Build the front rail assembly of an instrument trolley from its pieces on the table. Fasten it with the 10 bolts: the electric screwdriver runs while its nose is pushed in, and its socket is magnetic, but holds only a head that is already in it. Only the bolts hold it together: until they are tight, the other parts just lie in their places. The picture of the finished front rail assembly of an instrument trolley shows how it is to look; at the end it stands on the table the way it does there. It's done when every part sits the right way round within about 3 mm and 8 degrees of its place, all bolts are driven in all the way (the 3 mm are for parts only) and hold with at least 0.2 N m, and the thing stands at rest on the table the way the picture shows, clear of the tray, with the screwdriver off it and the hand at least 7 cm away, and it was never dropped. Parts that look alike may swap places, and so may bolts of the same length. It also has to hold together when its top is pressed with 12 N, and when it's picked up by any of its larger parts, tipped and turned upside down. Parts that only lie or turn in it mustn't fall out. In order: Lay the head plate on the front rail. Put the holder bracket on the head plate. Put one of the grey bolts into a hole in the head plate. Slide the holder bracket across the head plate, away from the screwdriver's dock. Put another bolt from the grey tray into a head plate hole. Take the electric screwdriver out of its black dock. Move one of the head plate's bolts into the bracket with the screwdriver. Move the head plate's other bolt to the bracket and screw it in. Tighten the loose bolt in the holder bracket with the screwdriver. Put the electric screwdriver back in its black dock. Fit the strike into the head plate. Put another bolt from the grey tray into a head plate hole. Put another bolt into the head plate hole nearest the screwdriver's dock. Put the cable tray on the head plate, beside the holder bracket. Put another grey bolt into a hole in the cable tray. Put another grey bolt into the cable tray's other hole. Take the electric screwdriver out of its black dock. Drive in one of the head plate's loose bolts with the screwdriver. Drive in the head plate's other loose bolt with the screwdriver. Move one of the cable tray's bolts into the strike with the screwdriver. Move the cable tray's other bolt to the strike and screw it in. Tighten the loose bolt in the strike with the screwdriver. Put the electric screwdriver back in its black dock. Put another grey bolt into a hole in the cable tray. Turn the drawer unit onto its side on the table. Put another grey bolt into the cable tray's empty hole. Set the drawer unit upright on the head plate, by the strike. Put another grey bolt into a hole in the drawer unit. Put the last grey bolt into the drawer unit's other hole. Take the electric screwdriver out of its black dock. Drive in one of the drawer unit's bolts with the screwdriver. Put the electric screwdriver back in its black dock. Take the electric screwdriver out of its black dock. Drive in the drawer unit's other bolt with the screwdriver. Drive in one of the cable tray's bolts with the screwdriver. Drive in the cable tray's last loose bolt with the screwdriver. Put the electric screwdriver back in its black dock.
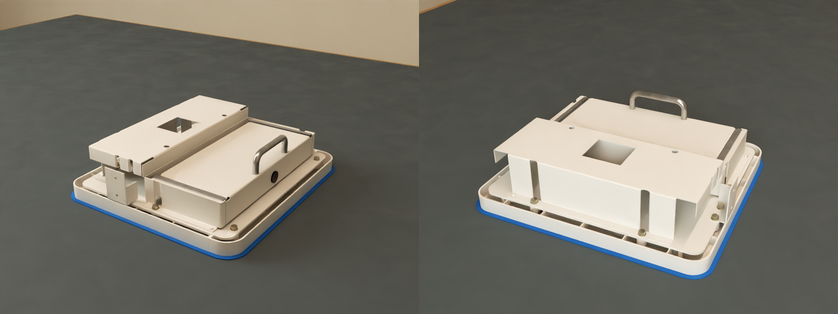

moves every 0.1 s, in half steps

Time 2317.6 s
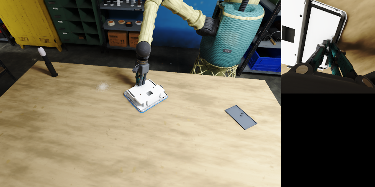C547 R503673432492599490439503579016e535575549

hold
hold
hold
hold
hold
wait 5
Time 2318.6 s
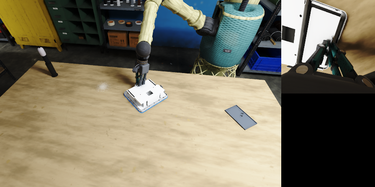C547 R503673432492599490439503579016e535575549

hold
hold
hold
hold
hold
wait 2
